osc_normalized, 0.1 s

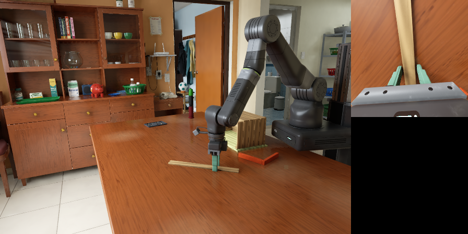R 556 162 772, 0 0 -100, -42 -91 0, 40. Base. Camera 795 1053 1210, -8 -97 -23, -100 9 -3

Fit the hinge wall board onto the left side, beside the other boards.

[0.000, 0.001, 0.011, 0.000, 0.000, 0.000, 0.28, 0.000, 0.000, 0.000]
